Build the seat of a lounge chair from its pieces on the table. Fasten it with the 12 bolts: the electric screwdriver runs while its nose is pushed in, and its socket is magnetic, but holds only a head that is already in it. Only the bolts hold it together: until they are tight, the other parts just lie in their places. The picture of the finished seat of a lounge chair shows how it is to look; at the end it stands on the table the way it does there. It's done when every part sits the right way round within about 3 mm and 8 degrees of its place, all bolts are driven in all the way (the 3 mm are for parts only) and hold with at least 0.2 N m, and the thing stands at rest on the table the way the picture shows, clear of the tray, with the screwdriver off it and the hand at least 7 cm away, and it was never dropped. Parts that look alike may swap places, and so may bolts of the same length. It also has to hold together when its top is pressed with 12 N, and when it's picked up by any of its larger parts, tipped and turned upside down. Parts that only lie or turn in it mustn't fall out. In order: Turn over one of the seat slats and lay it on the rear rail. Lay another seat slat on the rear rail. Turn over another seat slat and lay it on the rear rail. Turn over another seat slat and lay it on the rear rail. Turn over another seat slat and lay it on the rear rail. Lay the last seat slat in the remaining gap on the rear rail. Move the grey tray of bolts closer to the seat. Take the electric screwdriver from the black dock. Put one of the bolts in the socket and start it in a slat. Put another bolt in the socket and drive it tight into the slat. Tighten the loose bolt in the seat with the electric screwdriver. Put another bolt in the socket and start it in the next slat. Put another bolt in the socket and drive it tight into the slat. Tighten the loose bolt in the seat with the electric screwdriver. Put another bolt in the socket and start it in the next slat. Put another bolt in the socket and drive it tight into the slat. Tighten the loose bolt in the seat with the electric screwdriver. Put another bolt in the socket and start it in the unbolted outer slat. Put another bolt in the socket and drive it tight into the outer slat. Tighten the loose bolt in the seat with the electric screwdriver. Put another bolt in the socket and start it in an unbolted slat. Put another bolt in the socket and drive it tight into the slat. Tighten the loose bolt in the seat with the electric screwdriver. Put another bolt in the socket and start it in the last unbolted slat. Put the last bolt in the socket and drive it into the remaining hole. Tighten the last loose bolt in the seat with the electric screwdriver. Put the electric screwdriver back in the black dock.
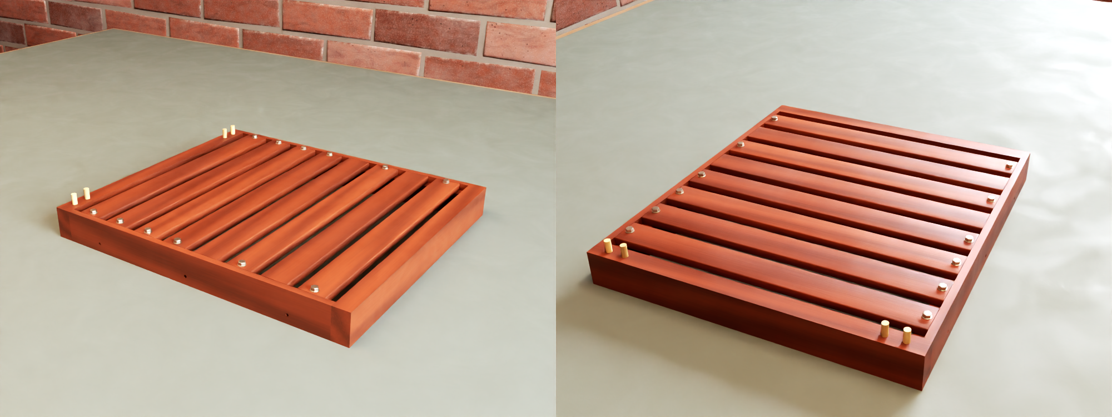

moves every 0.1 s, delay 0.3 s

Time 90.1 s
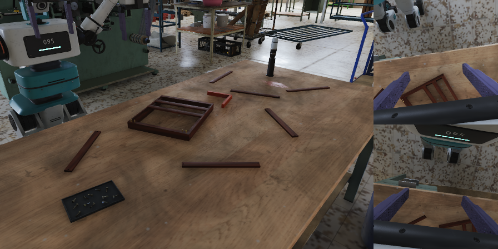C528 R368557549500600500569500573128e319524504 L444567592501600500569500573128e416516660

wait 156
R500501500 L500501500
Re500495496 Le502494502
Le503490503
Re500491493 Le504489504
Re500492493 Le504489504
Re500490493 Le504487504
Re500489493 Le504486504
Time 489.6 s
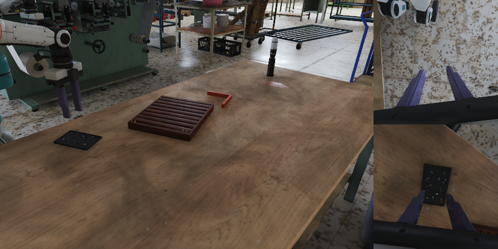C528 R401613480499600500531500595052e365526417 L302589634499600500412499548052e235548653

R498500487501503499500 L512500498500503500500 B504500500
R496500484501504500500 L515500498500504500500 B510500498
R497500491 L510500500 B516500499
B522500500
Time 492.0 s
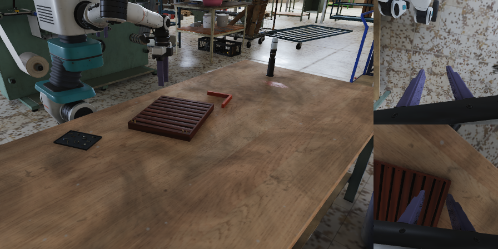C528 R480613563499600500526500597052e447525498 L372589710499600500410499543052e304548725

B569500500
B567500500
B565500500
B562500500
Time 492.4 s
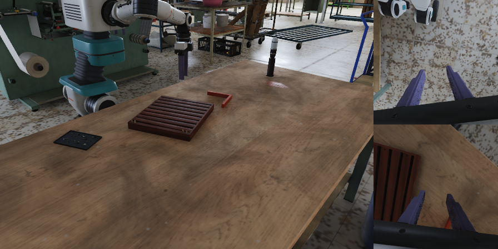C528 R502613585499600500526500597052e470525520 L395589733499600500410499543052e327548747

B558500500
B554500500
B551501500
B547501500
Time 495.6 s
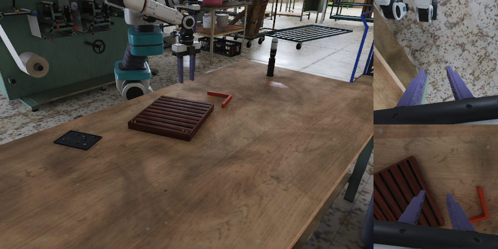C528 R500613565500600500583500556052e432519544 L515589747499600501460499592052e471549800

B500500417
R500500500 B500500418
L500500501 B500500419
R502500500 L499500502 B500500421
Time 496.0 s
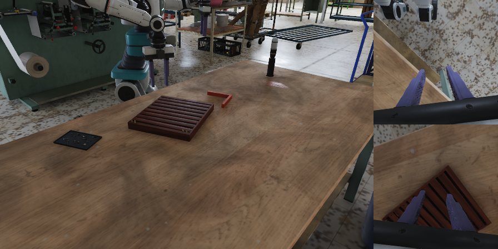C528 R469613551500600500595500532052e399518549 L532589722499600501485499599052e504550785

R503500500 L499500502 B500500423
R504500501500499500500 L499500503500499500500 B500500426
R505500500 L499500505 B500500430
R506500500500498500500 L500500506500498500500 B500500434
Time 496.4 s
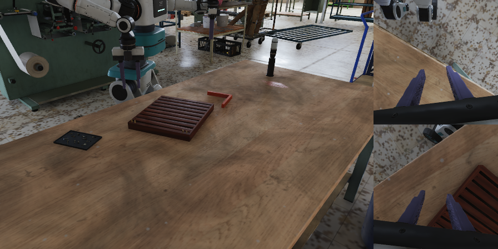C528 R439613546500600500600500508052e370518561 L542589697499600501510499599052e529550764

R507500499 L500500507 B500500438
R508500499500498500500 L500500507499498500500 B500500443
R509500498500498500500 L500500508 B500500448
R510500498500498501500 L500500509500498500500 B500500454
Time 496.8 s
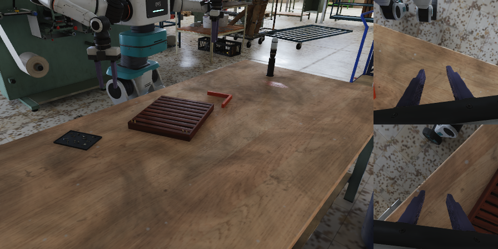C528 R414613547500600500599500488052e349519575 L545589674499600502529499596052e546550743

R510500497501498501500 L501500509500497500500 B500500460
R511500497500497500500 L501500510500497500500 B500500466
R511499497500497500500 L501500511500498500500 B500500472
R511499497500497500500 L502500511500497500500 B500500479
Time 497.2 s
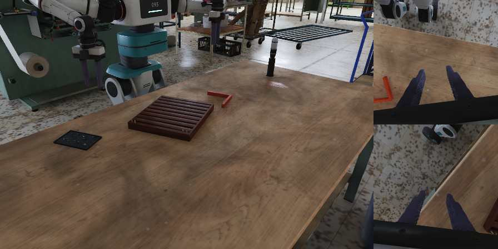C528 R399613550500600500597500476052e336520585 L544589661499600501541499591052e556549728

R512500496500497500500 L502500511500497500500 B500500486
R513500495500497500500 L502500512500497500500 B500500492
R513500496500497500500 L502500512500497500500
R511500497500498500500 L501500510500497500500
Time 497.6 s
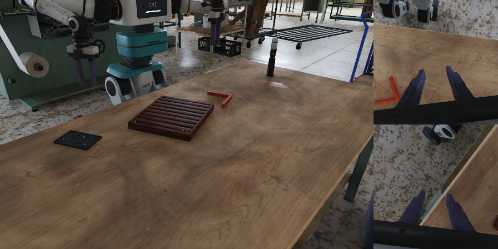C528 R392613552499600501596501471052e330522589 L543589655499600501546499589052e559549722

R508500497500498500500 L500500507
R504500498 L500500504
hold
hold
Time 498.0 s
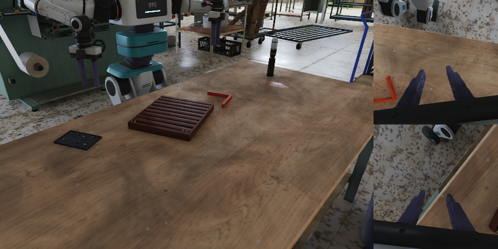C528 R396613551499600501596501473052e331525584 L544589658500600501543499590052e559548726

hold
hold
hold
hold
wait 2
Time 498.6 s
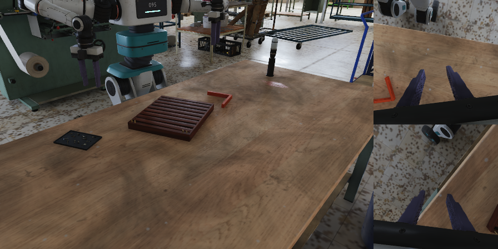C528 R397613551499600501597501474052e332526583 L544589659500600501543499590052e558548727

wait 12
L501500500500500500529
L504499501
L509498502500499499500e499494505
L518497503500497498500
L526495504500496497500
L535493506499496496500
L541490507499495495500
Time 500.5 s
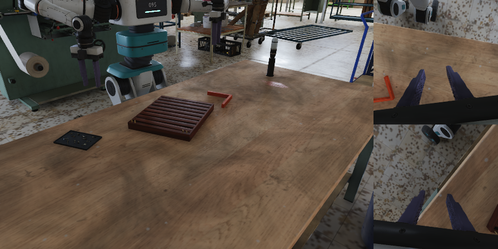C528 R397613551499600501597501474052e332526583 L546588659500600501542499591052e558547728

L545490508499495494500
L547491508499494494500e498493506
L547491508499494494500
L547491508499494494500
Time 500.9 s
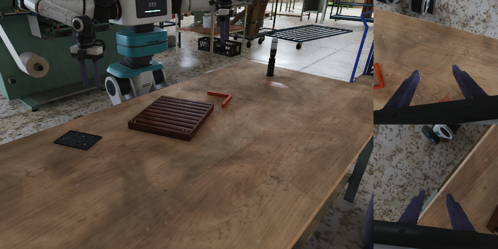C528 R397613551499600501597501474052e332525583 L560585662505600500536498593081e557545732

L548490507499494494500
L548490507499495494500
L548490507499495493500
L548490508498494493500
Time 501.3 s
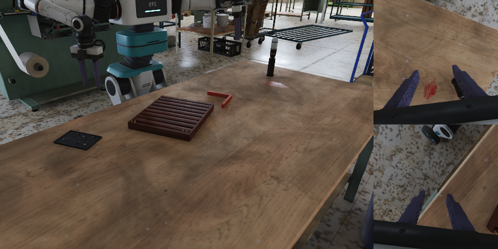C528 R397613551499600501597501474052e332525583 L581581665513599500528497596081e556543733

L548491508498494494500
L548491507498494494500
L546491506498494493500
L544490505498495493500
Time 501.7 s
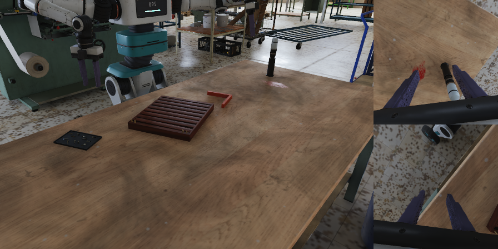C528 R397613551499600501597501474052e332525583 L602577669521598499519497598081e557542731

L538492505499496494500
L531494504499497496500
L521496503499498497500
L513497502499498497500
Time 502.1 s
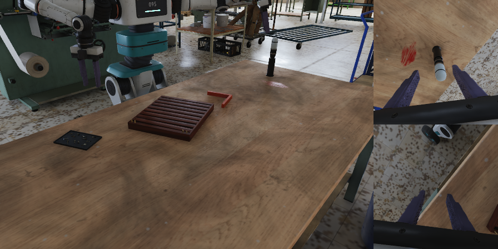C528 R397613551499600501597501474052e332525583 L622573672529596498510499599081e559540726

L506498500
L502499499
hold
hold
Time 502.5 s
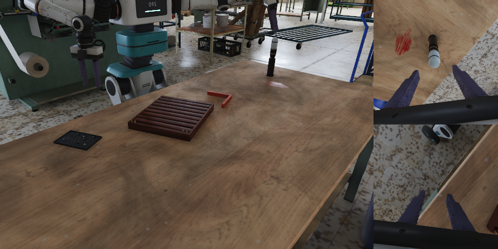C528 R397613551499600501597501474052e332525583 L632571674533595498506500600081e560539722

hold
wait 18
L501502500
L503506499
L506514499
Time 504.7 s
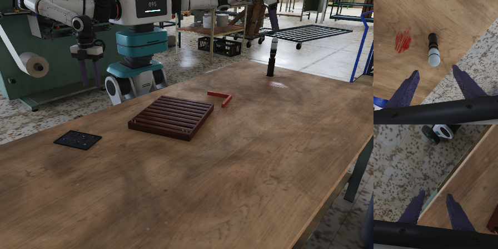C528 R397613551499600501597501474052e332525583 L632571674533594498506500600081e560539722

L508524499
L509533499
L507539499
L504541500
